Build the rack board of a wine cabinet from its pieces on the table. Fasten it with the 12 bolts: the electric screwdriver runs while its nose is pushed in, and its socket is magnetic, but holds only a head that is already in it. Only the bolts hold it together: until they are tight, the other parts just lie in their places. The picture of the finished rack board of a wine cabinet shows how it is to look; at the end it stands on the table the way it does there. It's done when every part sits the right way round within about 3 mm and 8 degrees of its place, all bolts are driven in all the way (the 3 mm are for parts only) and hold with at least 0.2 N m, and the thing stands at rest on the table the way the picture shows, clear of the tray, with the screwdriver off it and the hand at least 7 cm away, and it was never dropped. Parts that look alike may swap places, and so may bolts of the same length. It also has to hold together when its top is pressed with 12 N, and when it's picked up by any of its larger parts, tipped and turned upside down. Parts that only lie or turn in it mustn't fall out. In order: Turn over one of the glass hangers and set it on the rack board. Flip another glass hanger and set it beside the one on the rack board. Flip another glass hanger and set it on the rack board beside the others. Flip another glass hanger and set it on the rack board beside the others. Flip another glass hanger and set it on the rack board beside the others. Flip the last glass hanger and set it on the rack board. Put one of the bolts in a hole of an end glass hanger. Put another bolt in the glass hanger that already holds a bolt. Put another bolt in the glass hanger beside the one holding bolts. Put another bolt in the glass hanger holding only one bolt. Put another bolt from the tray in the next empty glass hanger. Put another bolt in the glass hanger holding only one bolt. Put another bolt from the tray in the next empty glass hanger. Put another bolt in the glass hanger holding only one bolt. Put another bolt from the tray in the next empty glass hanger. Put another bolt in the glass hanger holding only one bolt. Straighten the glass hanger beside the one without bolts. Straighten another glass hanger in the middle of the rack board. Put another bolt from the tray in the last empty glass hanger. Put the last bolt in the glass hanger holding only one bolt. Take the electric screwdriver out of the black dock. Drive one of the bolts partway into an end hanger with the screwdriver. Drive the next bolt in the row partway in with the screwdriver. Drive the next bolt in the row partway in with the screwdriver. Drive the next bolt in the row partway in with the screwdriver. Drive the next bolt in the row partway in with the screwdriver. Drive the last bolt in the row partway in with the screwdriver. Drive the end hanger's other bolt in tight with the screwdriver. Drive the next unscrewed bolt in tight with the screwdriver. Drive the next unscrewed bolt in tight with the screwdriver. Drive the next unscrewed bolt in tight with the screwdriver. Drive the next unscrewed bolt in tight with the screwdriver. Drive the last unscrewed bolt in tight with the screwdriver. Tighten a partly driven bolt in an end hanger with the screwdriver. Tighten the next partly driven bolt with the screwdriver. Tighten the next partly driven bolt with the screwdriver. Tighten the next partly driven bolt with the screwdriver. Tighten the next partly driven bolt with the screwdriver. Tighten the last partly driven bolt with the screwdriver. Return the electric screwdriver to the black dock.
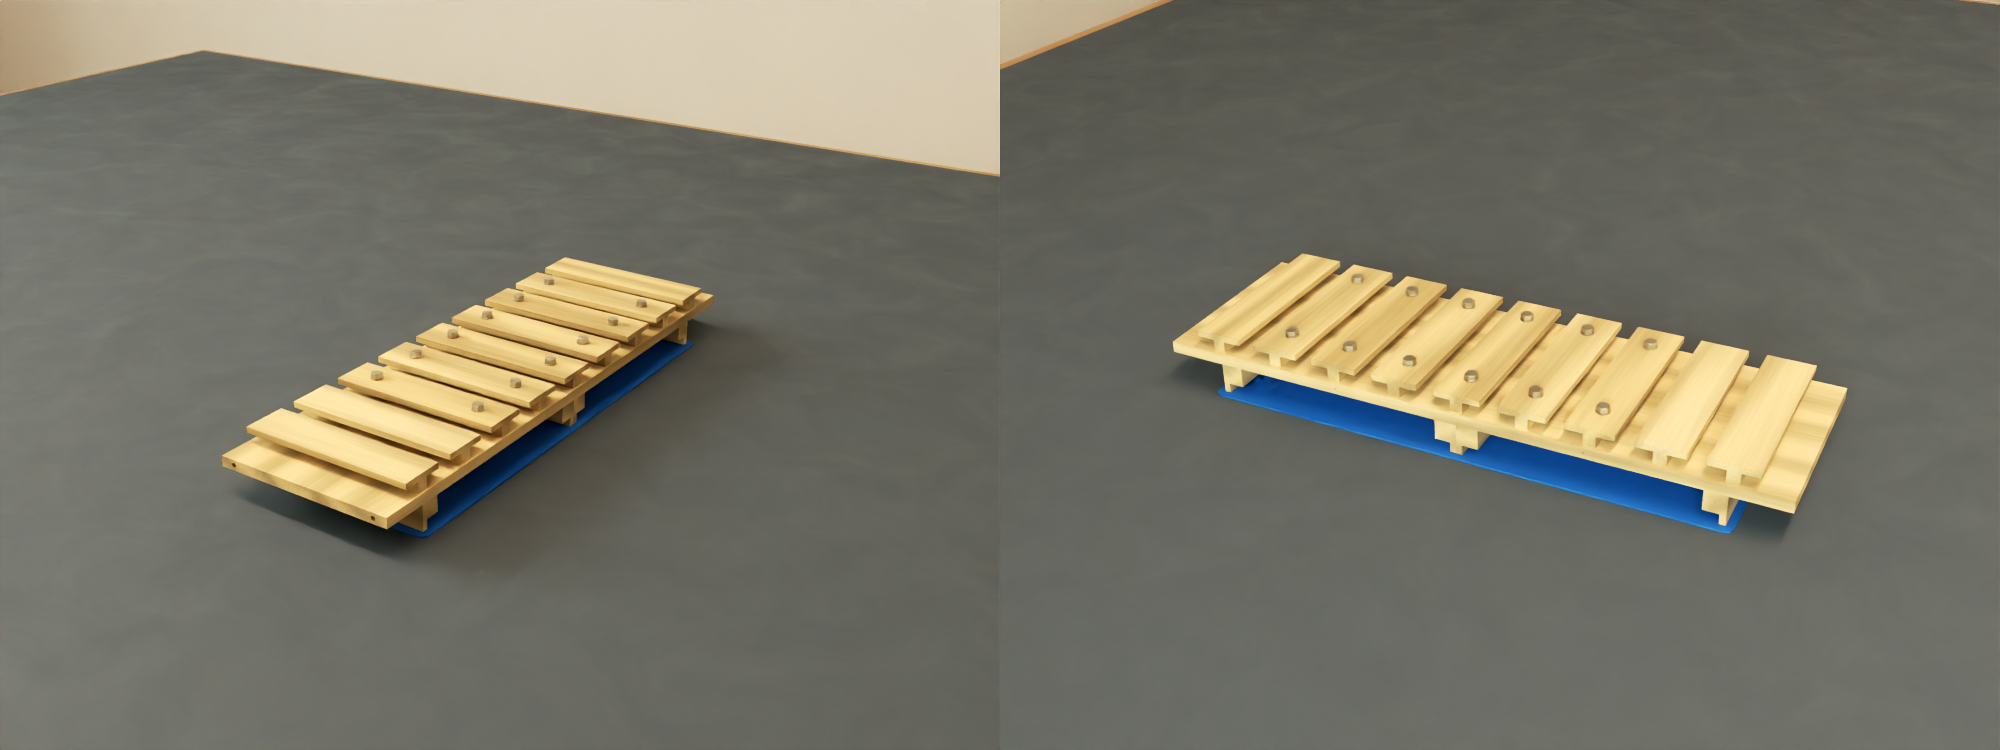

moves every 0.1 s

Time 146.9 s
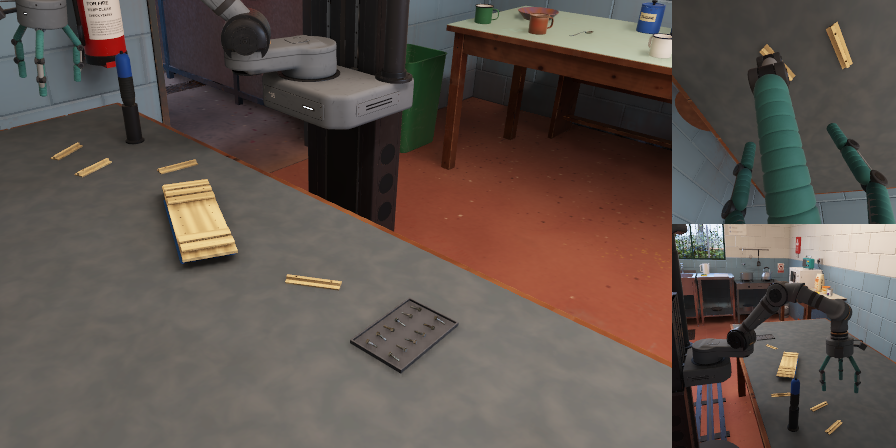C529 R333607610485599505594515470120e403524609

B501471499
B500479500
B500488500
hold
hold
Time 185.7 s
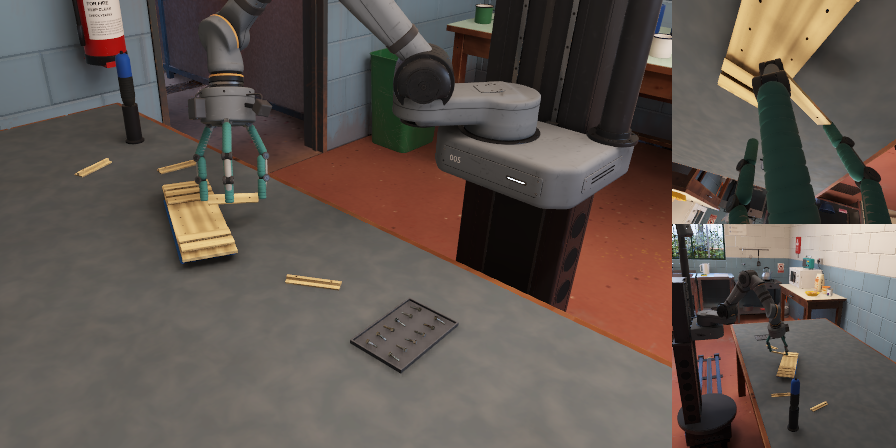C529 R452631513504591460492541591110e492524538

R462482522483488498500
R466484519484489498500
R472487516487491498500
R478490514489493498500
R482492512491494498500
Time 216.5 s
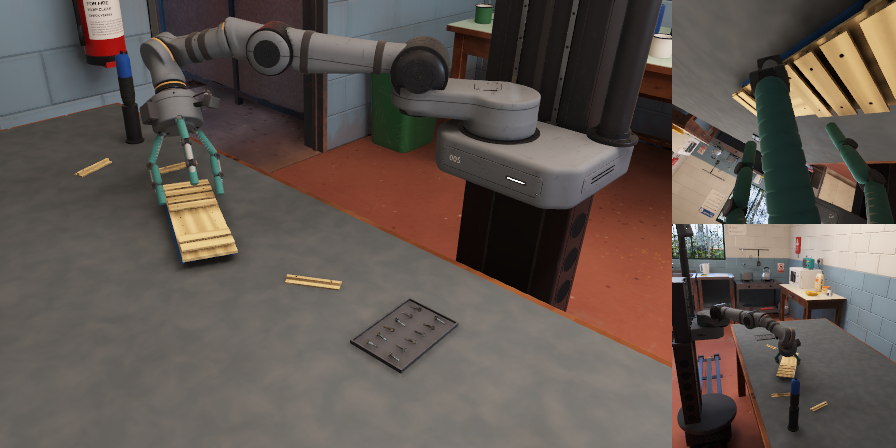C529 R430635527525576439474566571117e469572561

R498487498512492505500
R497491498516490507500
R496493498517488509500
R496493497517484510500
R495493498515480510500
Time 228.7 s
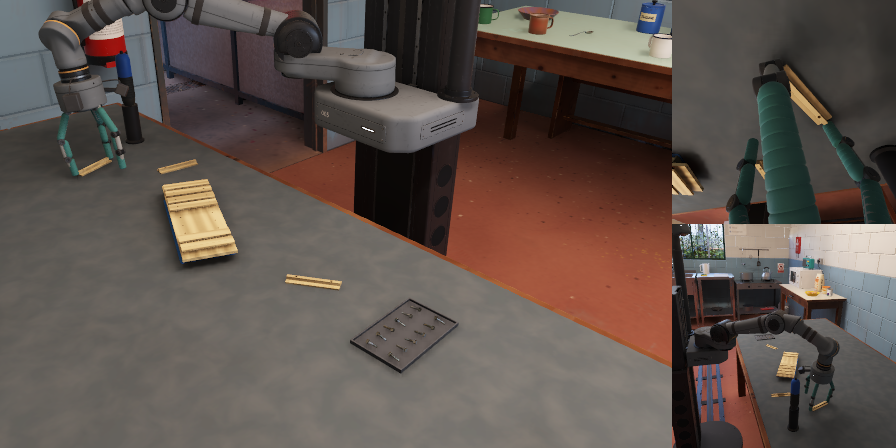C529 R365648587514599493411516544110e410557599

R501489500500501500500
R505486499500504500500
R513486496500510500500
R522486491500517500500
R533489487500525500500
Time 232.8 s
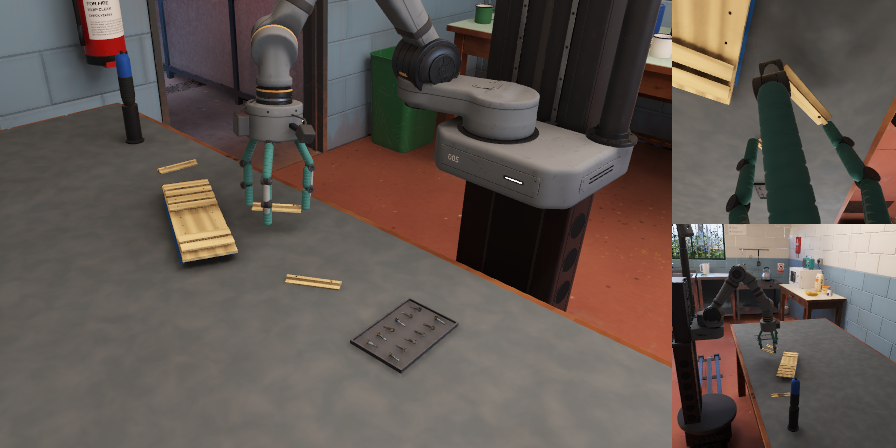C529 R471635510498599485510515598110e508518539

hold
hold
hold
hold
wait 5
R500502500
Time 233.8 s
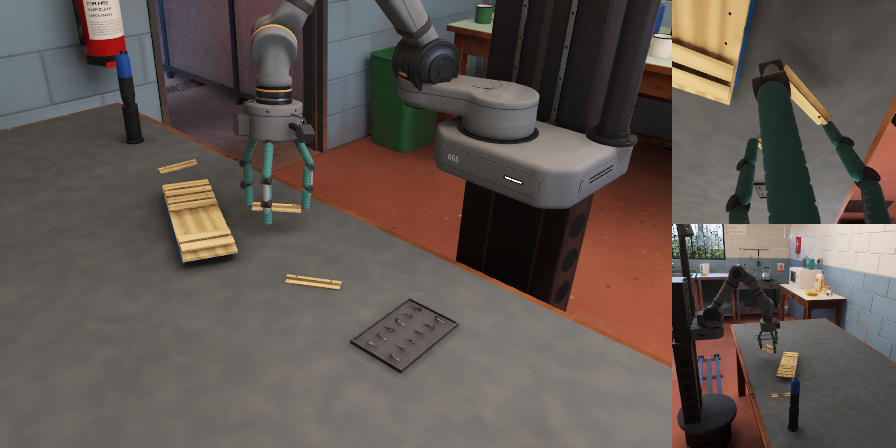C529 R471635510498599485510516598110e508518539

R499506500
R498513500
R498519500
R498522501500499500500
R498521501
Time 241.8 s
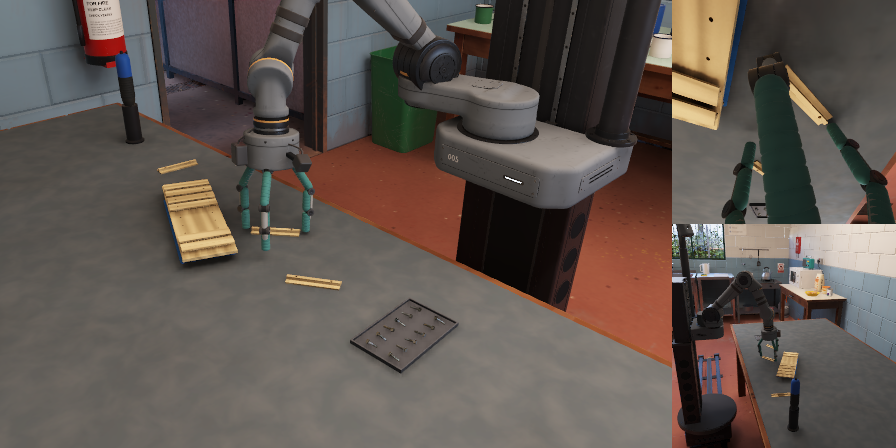C529 R470649510499599485509515598120e500526536

R499491501499500500500
R498486504498500500500
R496480511495500501500
R493475517492500501500
R490471524488500501500
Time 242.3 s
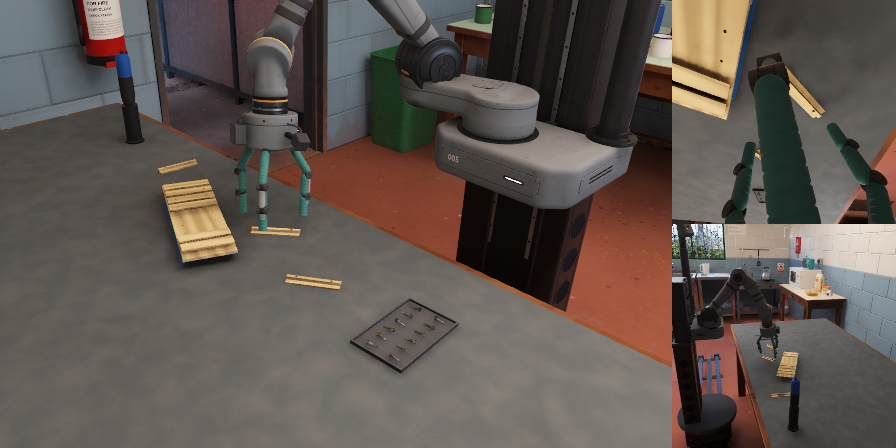C529 R468640514498598478509522597120e505522544

R486470528485500501500
R485473529482500501500
R486478528480500501500
R487482524480500501500
R489484520481500501500
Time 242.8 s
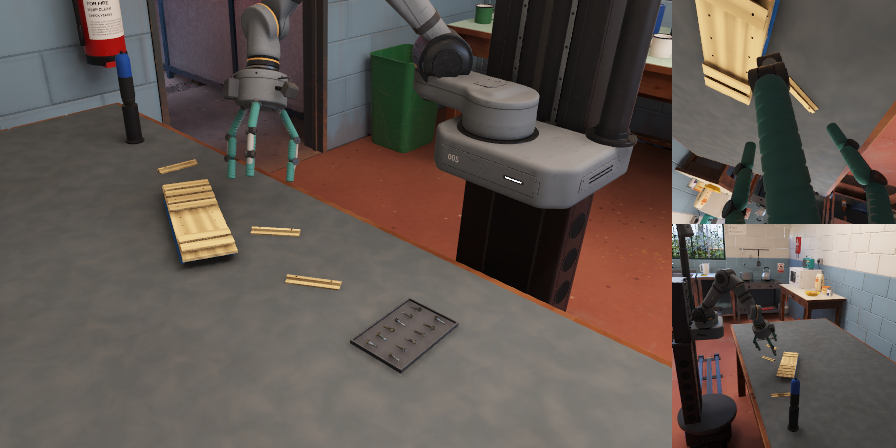C529 R461626528495586449508552585120e508523567

R492489514486500501500
R494493509490501501500e494505515
R497497504
R499499501498500500500
R500500500
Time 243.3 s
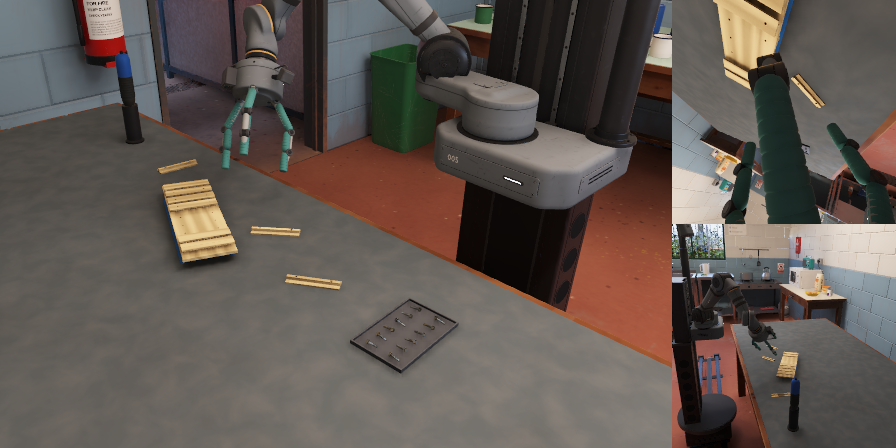C529 R459623532494576436507565576120e506526575

hold
hold
hold
B500504500
B499517500
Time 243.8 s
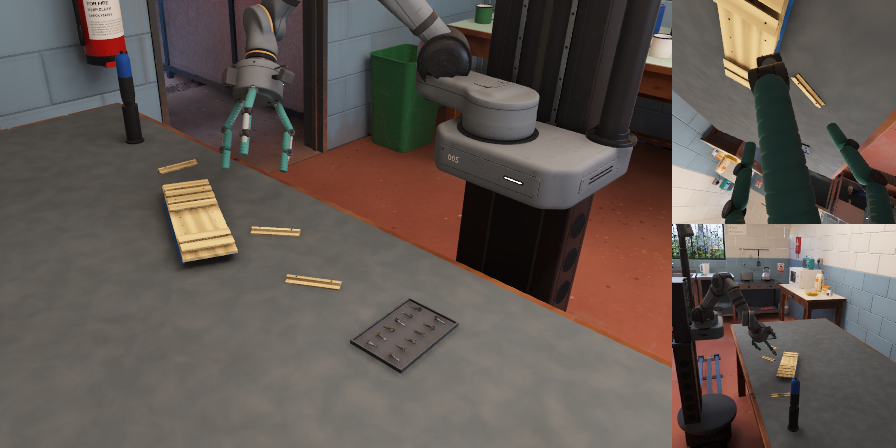C529 R459623532494576436507565576120e506526575

B499532500
B499540500
B499538500
B499526500
hold
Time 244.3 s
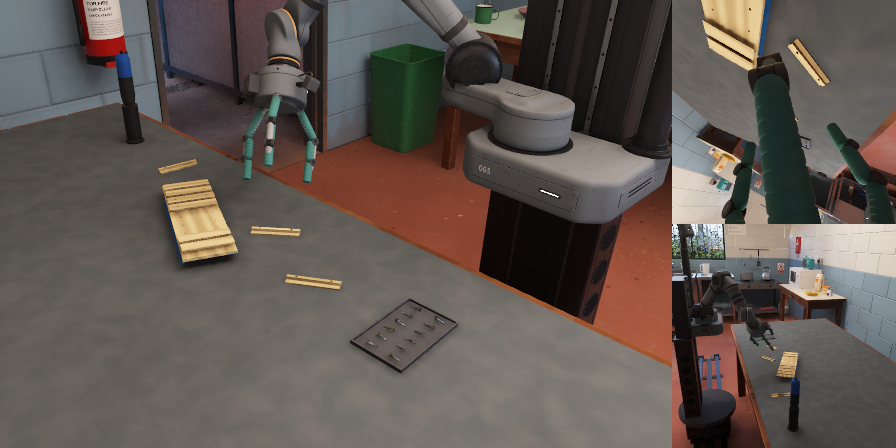C529 R472623520494577436507564576120e518526562

hold
hold
hold
hold
hold
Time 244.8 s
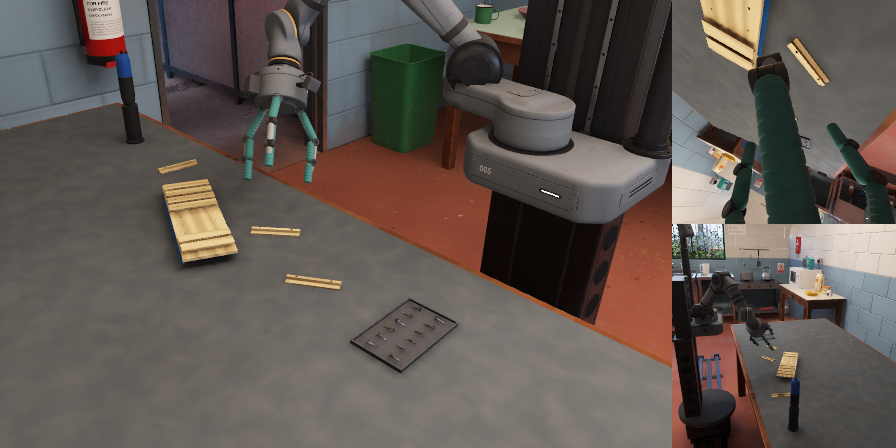C529 R471623520494576436507565576120e518526563

hold
hold
hold
hold
hold
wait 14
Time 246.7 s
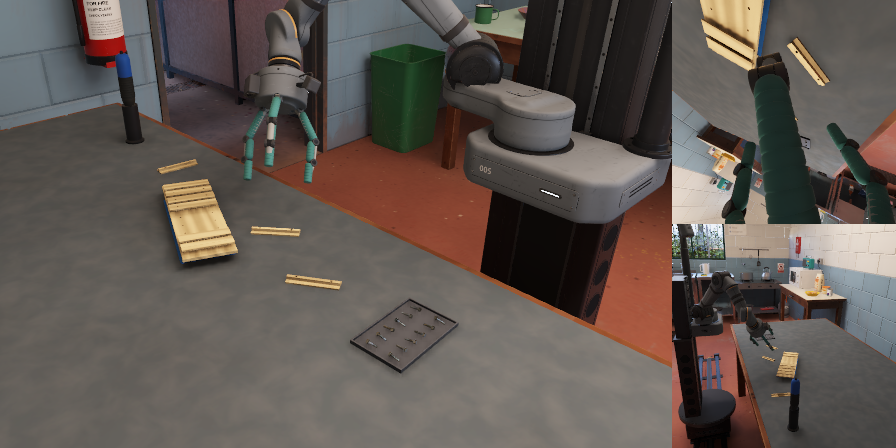C529 R471623520494576436507565576120e518526563

R500503500498500500500
R500506501495500501500
R500511500490500501500e486514512
R501515498486500501500
R499520497483500501500
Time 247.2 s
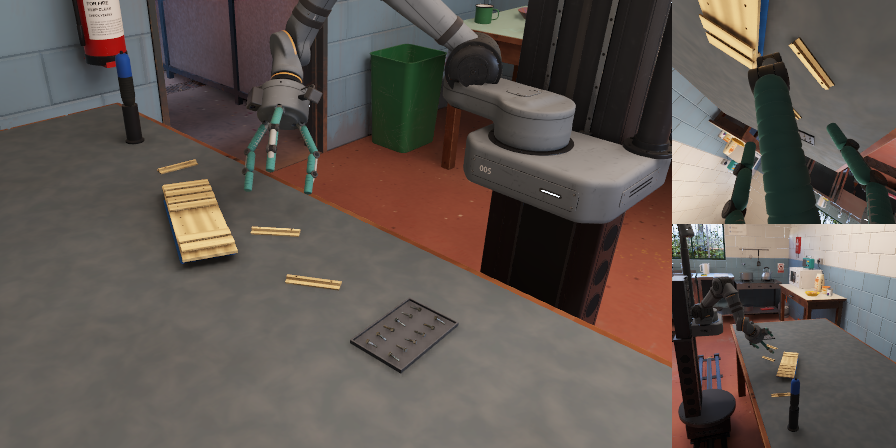C529 R471628519494565424506576564120e513532567

R498522499481501502500e474541524
R499522499483501502500
R499521496486501502500
R500517496491500501500
R500512497495500500500
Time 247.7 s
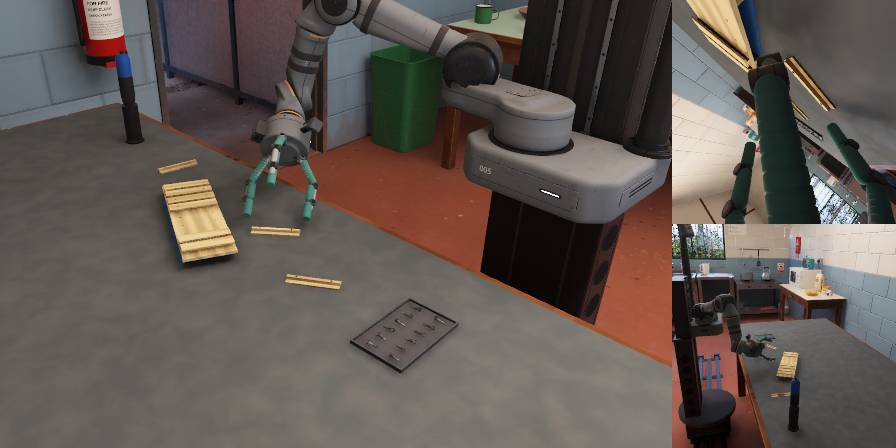C529 R471639518492543410504590543120e502553577

R499508498498500500500
R500506498
hold
hold
hold
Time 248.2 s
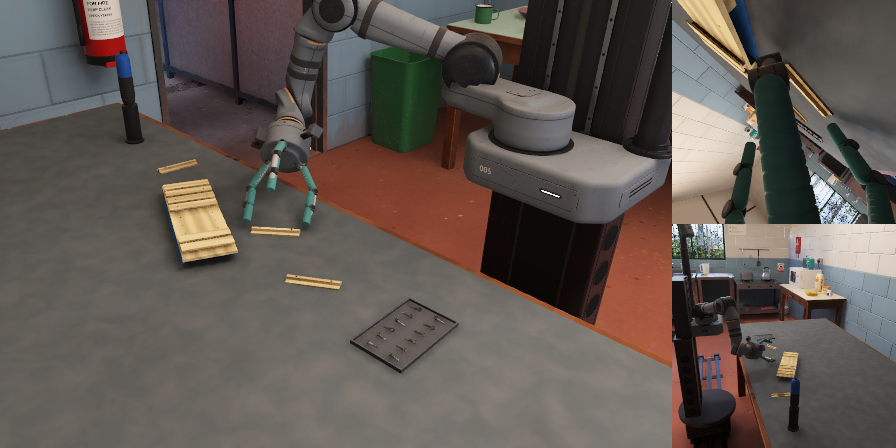C529 R471641518492542410504591542120e501556577

hold
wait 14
R500501499
R499503497
R500504495
R500505495
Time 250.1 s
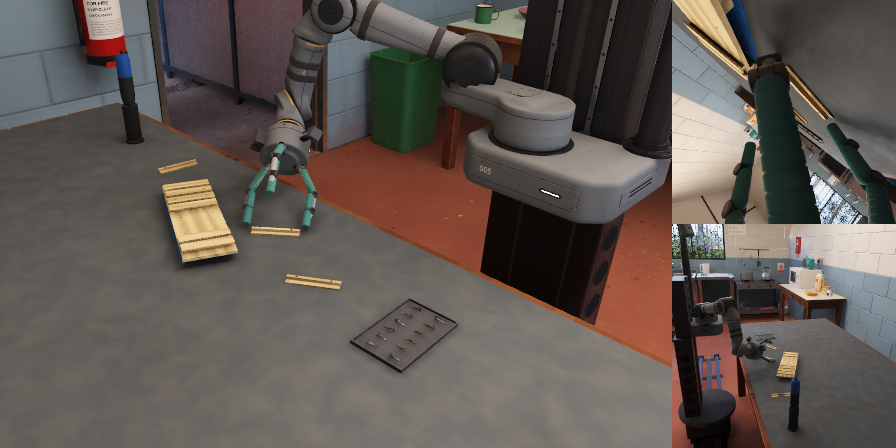C529 R471642516492542410504591542120e500557576

R500504496
R500503497
hold
hold
R500501499500500500489
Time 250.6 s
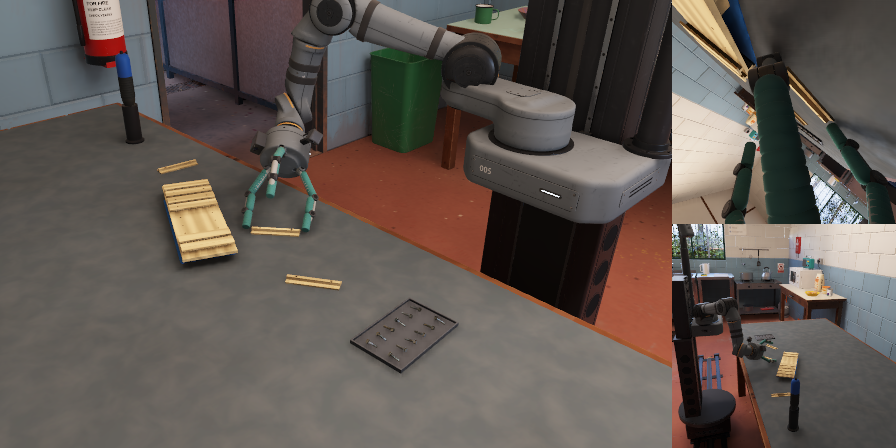C529 R471643515492542410504591542120e499558575

hold
hold
hold
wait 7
R500499500
R500497500501500500500
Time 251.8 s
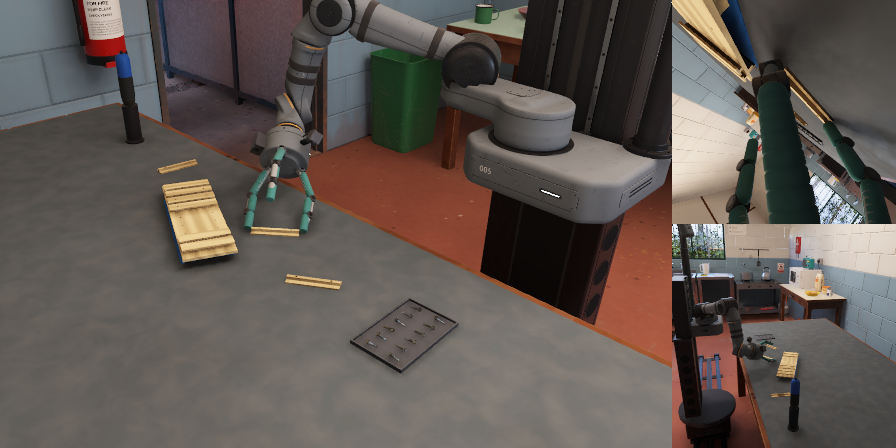C529 R471643515492542410504591542110e499558575

R500496499503500500500
R500496497507500499500
R499497496511500499500
R499499494514500499500
R500501493517500498500
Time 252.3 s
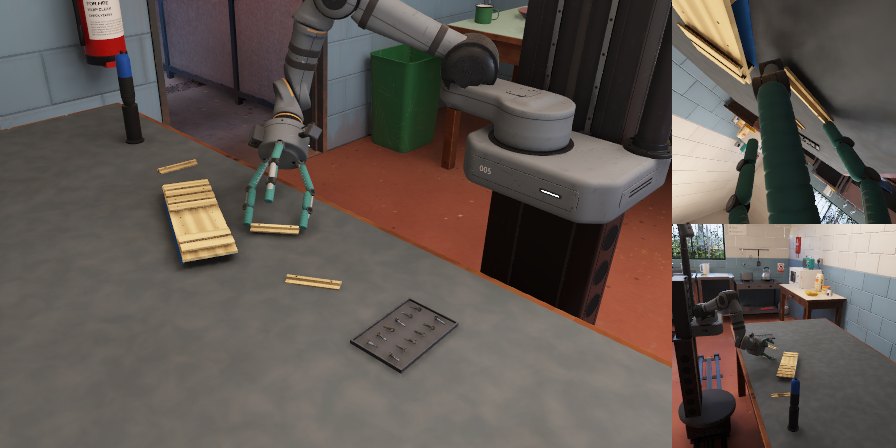C529 R470641513492555417505583555110e501547569

R499503493518500498500
R499503493518500499500
R500503493518499499500
R500503494518499498500
R500503494518500498500
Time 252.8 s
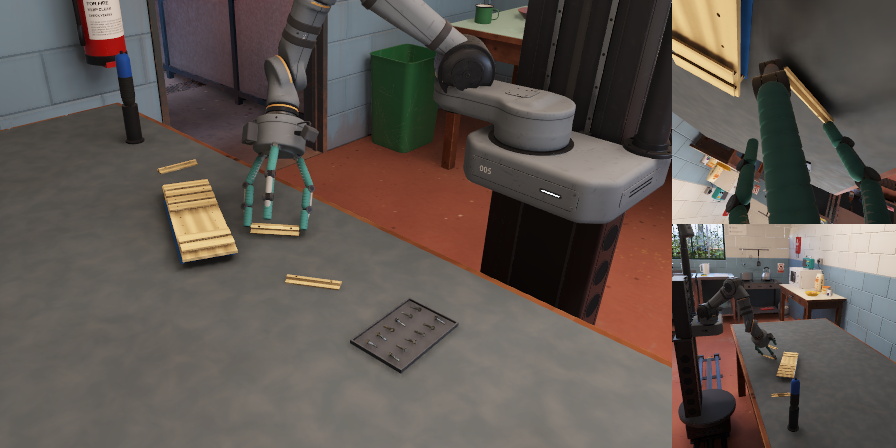C529 R470643510495579440507561579110e505534553

R499504495518500498500
R499504496518500498500
R499505496518500498500
R500505496519500499500
R501505496519499499500
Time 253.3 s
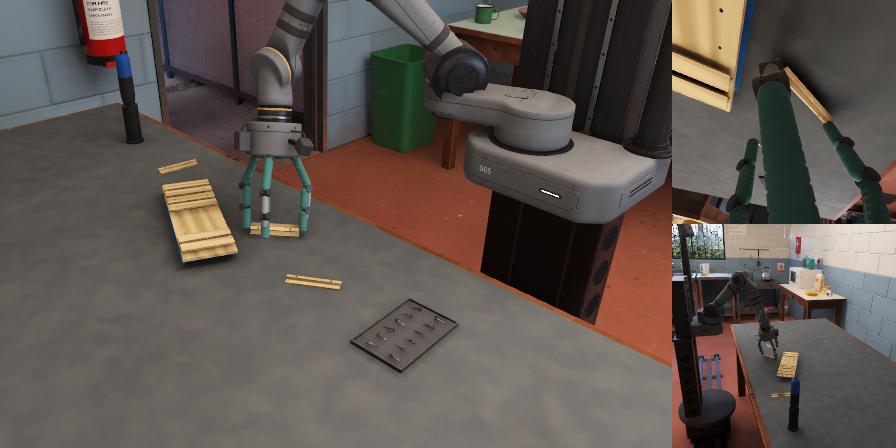C529 R470645508497595469509532594110e506527536

R501506497519499498500
R500506498517500498500
R500505498514500499500
R500503500511500499500
R500504501
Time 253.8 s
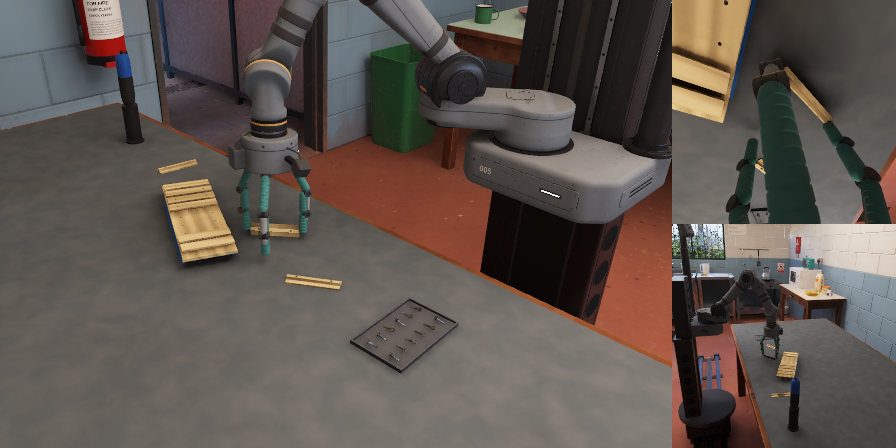C529 R470647506499600495509505599110e504526519

R500505501
R500504500
R500503498
R500503496
R501503496
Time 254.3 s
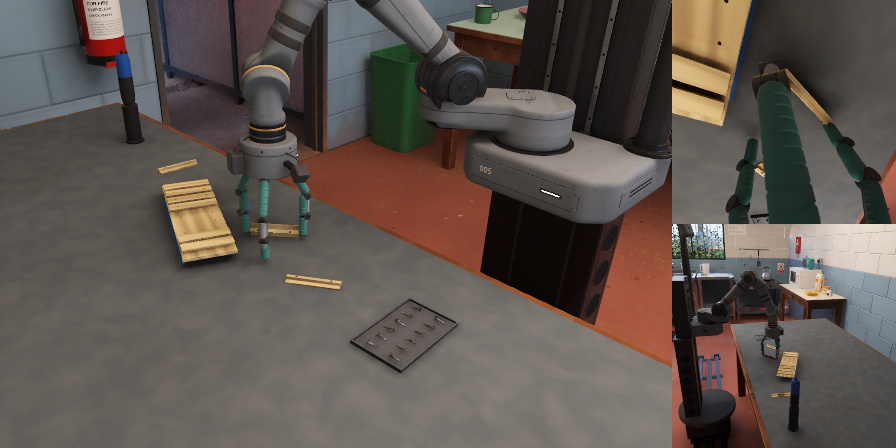C529 R470649505500600497509503600111e503527517

R501503496
R501503497
R500504497
R500504498
R500504499
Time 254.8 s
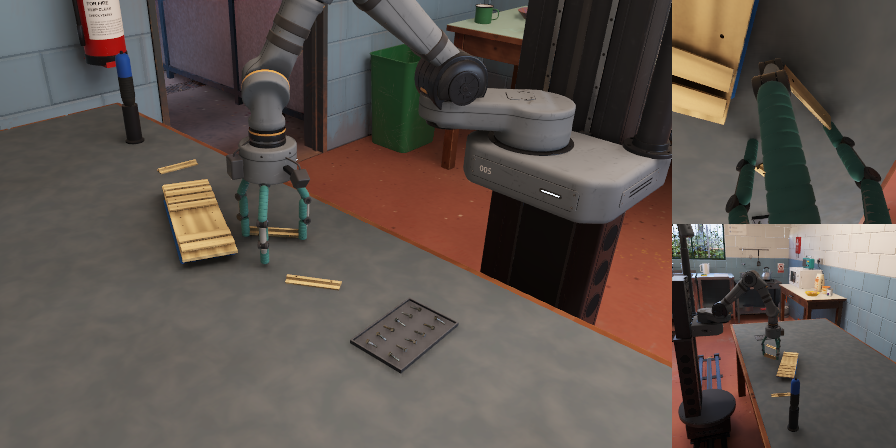C529 R470650504500600497509503600111e503528516

R500504499
hold
R500502500500500500508
hold
hold
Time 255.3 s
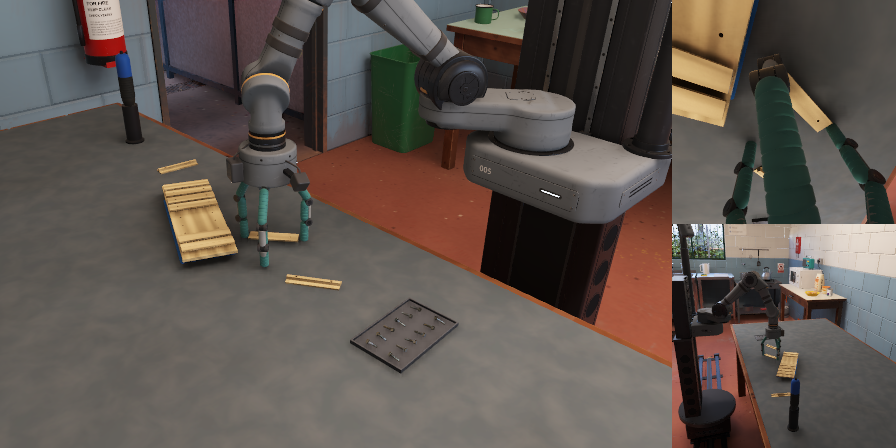C529 R470651503500600497509503600119e502528515

hold
R500499500499500500500
R500497499495500500500
R500495499492500501500
R500495500492500501500
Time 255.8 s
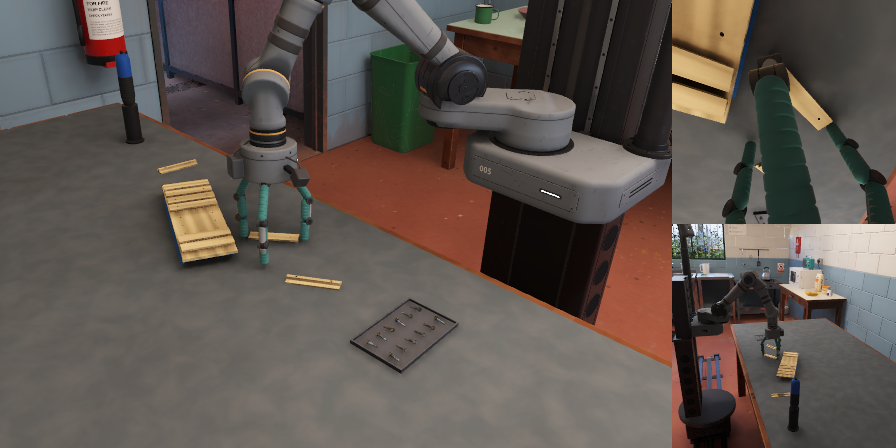C529 R470650503499600491509509599119e503528519

R500497500493500501500
hold
hold
hold
hold
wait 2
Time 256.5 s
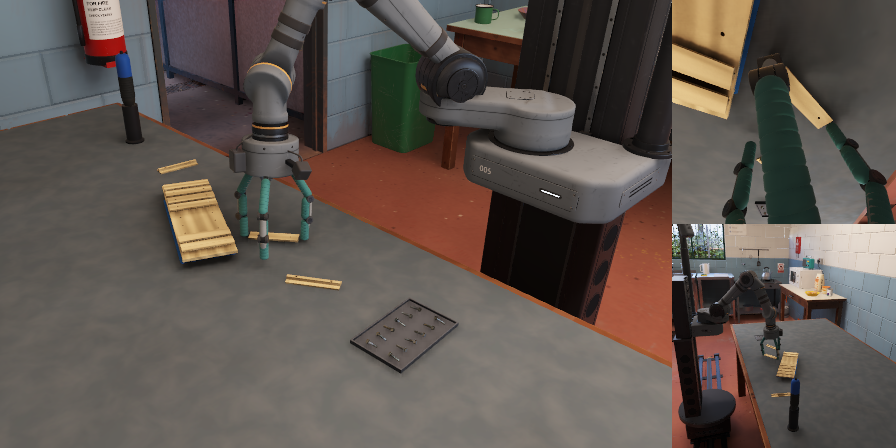C529 R470649503498599485509515598119e503527522

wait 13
R500499500
R499498500
R499499500499501499500
hold
R500500500500500500500
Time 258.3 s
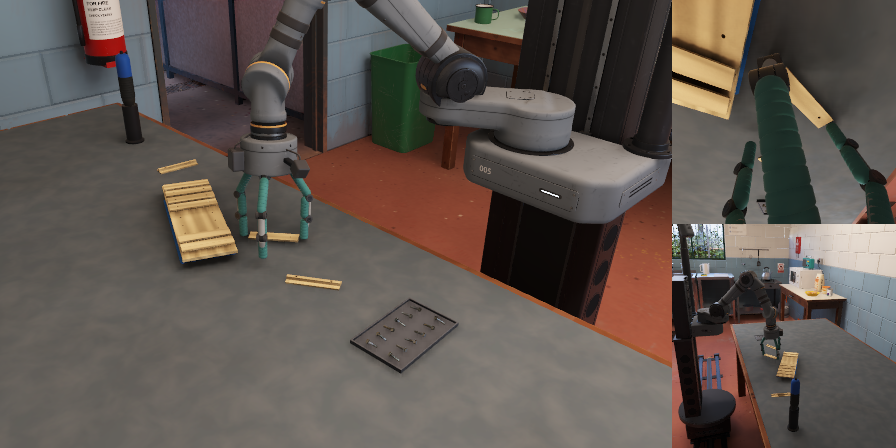C529 R470649503499599484510516598119e503527523

hold
hold
R500500500500500500489
hold
hold
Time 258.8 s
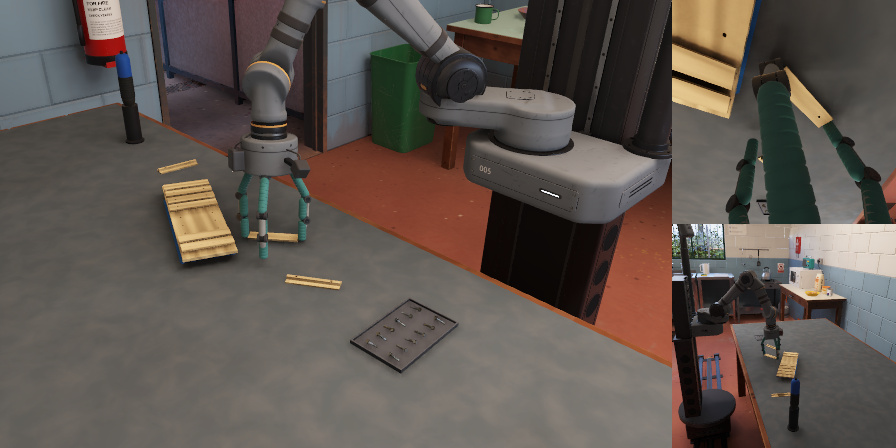C529 R470649503499599484510516598111e503527523

hold
hold
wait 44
R500498500
R500494501
R500489501
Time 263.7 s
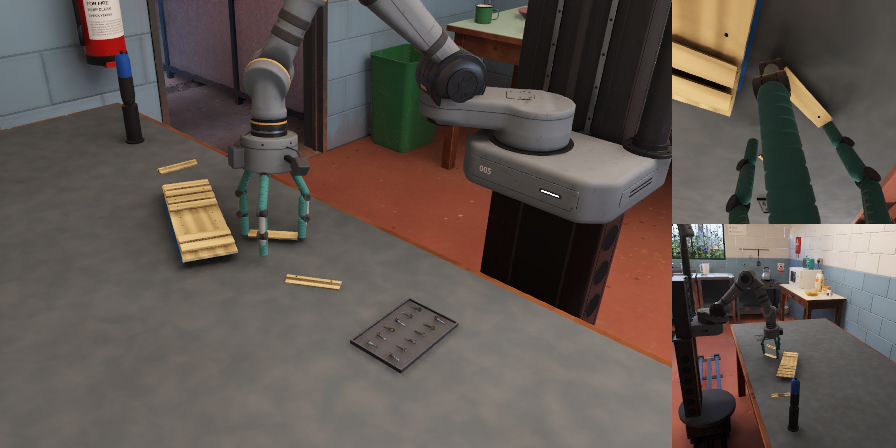C529 R470647503499599484510516598110e504526523

R498486501500499500500
R492483503499496500500
R484482506499493500500
R474481509498489500500
R468482510498487499500
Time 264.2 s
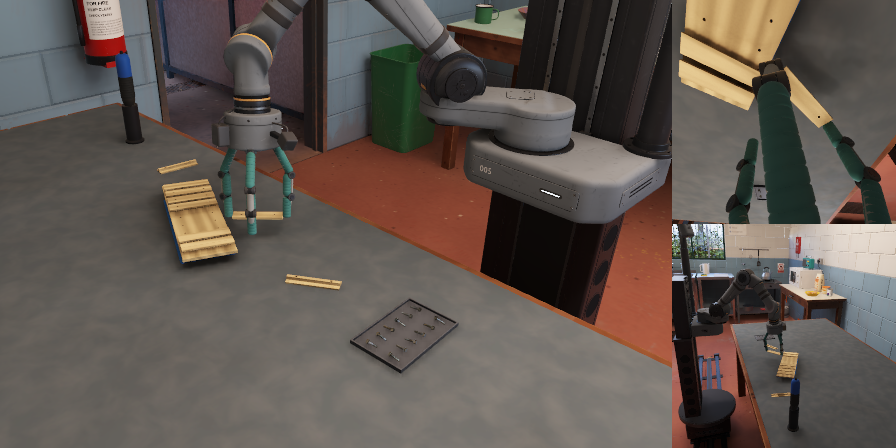C529 R461637506501598482497518598110e505525526

R463482512499485500500
R461482513500485500500
R460481513500486501500
R461482514501488501500
R466485513501490501500
